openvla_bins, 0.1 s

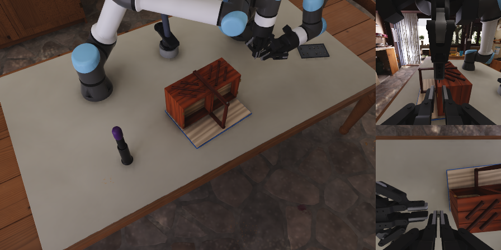R 277 -294 1217, 0 55 83, -87 41 -27, 5. L 320 -293 1259, -86 48 -16, -49 -73 48, 14. Camera 1119, 0 -55 -83

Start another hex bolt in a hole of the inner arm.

115 130 128 128 128 128 0 138 123 133 125 137 130 32
